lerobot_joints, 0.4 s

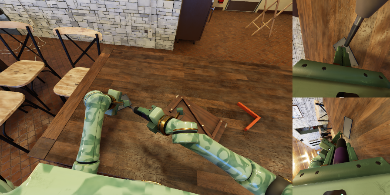R joints 28 24 -63 120 26 -55 -61, 389 70 938, 51 72 -47, -16 -46 -88, 33. L joints 5 -6 3 116 35 -93 102, 478 199 866, 60 -17 -78, -77 14 -62, 2. Torso joints 366. Base. Camera 130 12 1395, 60 10 -79, 16 -99 0
{"right_j1.pos": 27.6, "right_j2.pos": 23.8, "right_j3.pos": -63.0, "right_j4.pos": 120.3, "right_j5.pos": 26.1, "right_j6.pos": -55.3, "right_j7.pos": -61.2, "right_grip.pos": 30, "left_j1.pos": 4.7, "left_j2.pos": -6.0, "left_j3.pos": 3.0, "left_j4.pos": 115.8, "left_j5.pos": 34.7, "left_j6.pos": -93.2, "left_j7.pos": 102.2, "left_grip.pos": 1, "t1.pos": 366.5, "forward.pos": 0.0, "left.pos": 0.0, "turn_left.pos": 0.0}

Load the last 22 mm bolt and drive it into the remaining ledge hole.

{"right_j1.pos": 27.5, "right_j2.pos": 23.9, "right_j3.pos": -63.0, "right_j4.pos": 120.5, "right_j5.pos": 26.0, "right_j6.pos": -55.2, "right_j7.pos": -61.2, "right_grip.pos": 21, "left_j1.pos": 2.5, "left_j2.pos": -3.2, "left_j3.pos": 0.3, "left_j4.pos": 118.5, "left_j5.pos": 35.4, "left_j6.pos": -92.6, "left_j7.pos": 105.7, "left_grip.pos": 0, "t1.pos": 366.4, "forward.pos": 0.0, "left.pos": 0.1, "turn_left.pos": 0.0}
